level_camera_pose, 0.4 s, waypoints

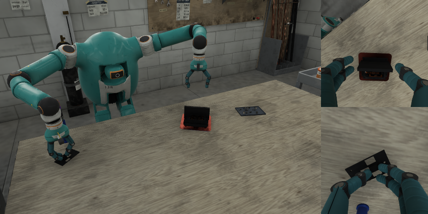R -433 607 733, -2 100 3, -79 0 -61, 10, tips 0 -14 146, 12 15 147, -12 10 145. L 194 482 1153, 0 100 0, 98 0 -21, 84, tips 0 51 145, 12 -50 147, -12 -50 147. Base. Camera 664, -1 47 88, 100 3 0
R392652433498600503421500439010t500500500i500500500m500500500 L548620538500600500598500479084t500500500i500500500m500500500 B500500500

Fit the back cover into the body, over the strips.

R411643442499600502449501414000t500503499i500493498
